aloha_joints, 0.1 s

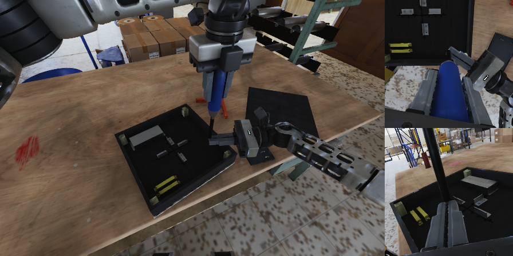R joints 32 44 -54 87 -38 56 -99, 421 -68 877, 0 99 -11, 100 0 0, 2. L joints 102 2 -85 78 -80 98 -83, 423 -59 1050, 0 0 -100, 34 -94 0, 31. Torso joints 402. Base. Head -1 48. Camera 119 -1 1273, 67 -1 -75, -1 -100 0
[1.772, 0.040, -1.480, 1.365, -1.392, 1.708, -1.447, 0.28, 0.551, 0.765, -0.934, 1.519, -0.666, 0.972, -1.732, 0.02, 0.402, 0.000, 0.000, 0.000, -0.014, 0.842]

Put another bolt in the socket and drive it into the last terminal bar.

[1.761, 0.043, -1.488, 1.376, -1.401, 1.696, -1.442, 0.00, 0.550, 0.766, -0.930, 1.522, -0.659, 0.975, -1.734, 0.00, 0.402, 0.000, 0.000, 0.000, -0.015, 0.842]
